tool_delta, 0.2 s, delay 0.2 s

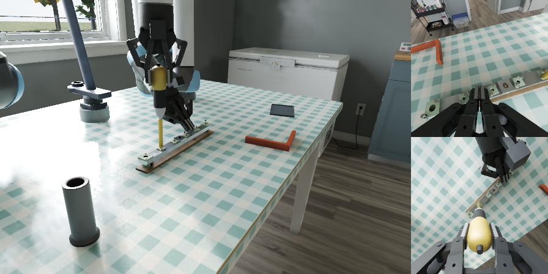R -106 122 653, 1 100 0, 98 -1 21, 36. L -45 287 771, 59 63 -51, -72 11 -69, 2. Camera 342, 1 39 92, 100 -3 0

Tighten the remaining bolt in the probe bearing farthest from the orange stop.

R500500505500500501488 L497500504500499500504
